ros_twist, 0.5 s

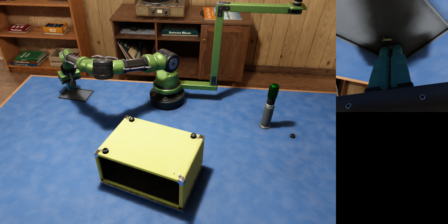R -28 -504 20, -25 -24 -94, 69 -72 0, 6. Camera 1140 166 814, -78 -11 -61, -13 99 -1

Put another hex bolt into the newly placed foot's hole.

twist: {linear: {x: 0.016, y: 0.019, z: 0.028}, angular: {x: 0.12, y: -0.02, z: 0.07}}
gripper: {position: 0.004}
